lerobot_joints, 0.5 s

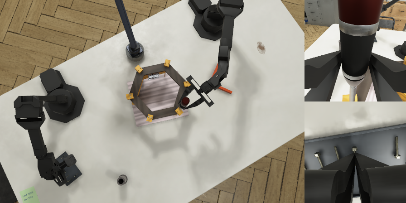R joints -28 11 118 0 50 -121, 368 -631 15, 0 0 -100, -100 -6 0, 0. L joints 38 12 82 71 44 101, 417 17 333, 14 -95 -28, -99 -14 -1, 30. Camera 515 -192 1414, -16 10 -98, 50 87 0
{"right_j1.pos": -27.6, "right_j2.pos": 11.3, "right_j3.pos": 118.4, "right_j4.pos": -0.1, "right_j5.pos": 50.2, "right_j6.pos": -121.0, "right_grip.pos": 0, "left_j1.pos": 38.3, "left_j2.pos": 11.8, "left_j3.pos": 81.9, "left_j4.pos": 70.6, "left_j5.pos": 44.4, "left_j6.pos": 101.0, "left_grip.pos": 45}

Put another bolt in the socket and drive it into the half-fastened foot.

{"right_j1.pos": -27.6, "right_j2.pos": 11.3, "right_j3.pos": 118.4, "right_j4.pos": -0.1, "right_j5.pos": 50.2, "right_j6.pos": -121.0, "right_grip.pos": 0, "left_j1.pos": 38.3, "left_j2.pos": 11.8, "left_j3.pos": 83.1, "left_j4.pos": 72.2, "left_j5.pos": 44.2, "left_j6.pos": 98.9, "left_grip.pos": 38}
